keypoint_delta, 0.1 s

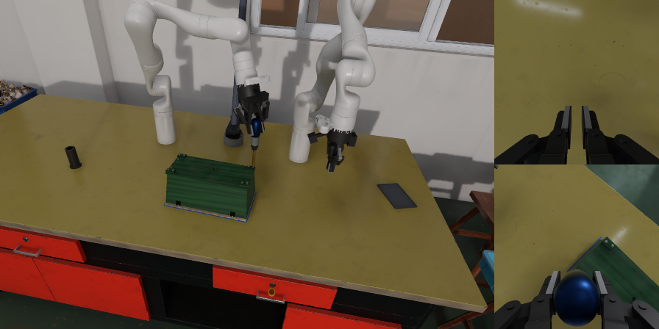R 53 497 926, 23 90 -37, -85 0 -53, 35. L 310 577 836, 0 100 0, 0 0 100, 11. Camera 809, 3 58 82, 100 -5 0

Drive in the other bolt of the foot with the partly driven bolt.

R500502500493499494509500504 L500500500
